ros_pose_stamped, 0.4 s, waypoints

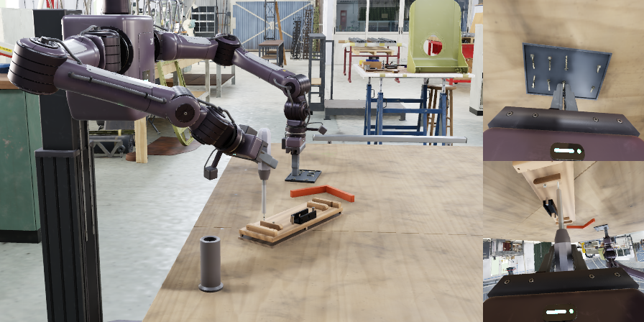R 474 -248 942, 55 65 -51, -76 65 0, 29. L 534 333 775, 0 0 -100, -16 -99 0, 3. Base. Camera 561 -1653 1265, -10 97 -22, 99 10 0
right_pose: {position: {x: 0.4742, y: -0.2478, z: 0.9416}, orientation: {x: -0.366, y: 0.789, z: 0.208, w: 0.447}}
right_gripper: {position: 0.0292}
left_pose: {position: {x: 0.5341, y: 0.3328, z: 0.7750}, orientation: {x: -0.997, y: 0.080, z: 0.001, w: 0.000}}
left_gripper: {position: 0.0034}
base: {forward: 0.0000, left: 0.0000, turn_left: 0.000}

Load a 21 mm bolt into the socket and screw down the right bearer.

right_pose: {position: {x: 0.4737, y: -0.2478, z: 0.9358}, orientation: {x: -0.366, y: 0.792, z: 0.208, w: 0.443}}
right_gripper: {position: 0.0000}
left_pose: {position: {x: 0.5371, y: 0.3321, z: 0.7736}, orientation: {x: -0.997, y: 0.079, z: 0.001, w: 0.001}}
left_gripper: {position: 0.0067}
